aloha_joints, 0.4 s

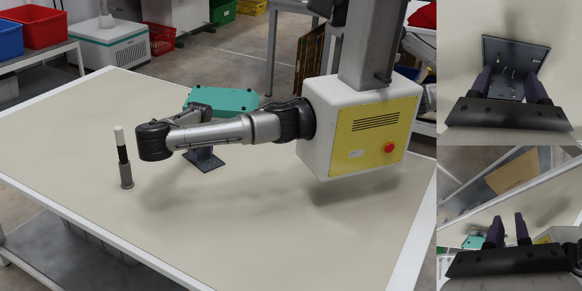R joints 55 74 -29 124 116 -107 -55, 353 -347 222, -11 33 -94, -95 -32 0, 23. L joints 71 88 -86 132 79 -79 -117, 330 404 21, 0 0 -100, 31 -95 0, 62. Torso joints 177. Base. Camera -953 759 899, 80 -27 -53, -32 -95 -1
[1.231, 1.534, -1.502, 2.302, 1.372, -1.375, -2.039, 0.66, 0.959, 1.288, -0.499, 2.160, 2.028, -1.873, -0.959, 0.25, 0.177, 0.000, 0.000, 0.000]

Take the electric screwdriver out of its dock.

[1.267, 1.551, -1.453, 2.322, 1.432, -1.435, -2.044, 0.66, 0.958, 1.289, -0.499, 2.160, 2.028, -1.872, -0.959, 0.64, 0.177, 0.000, 0.000, 0.000]
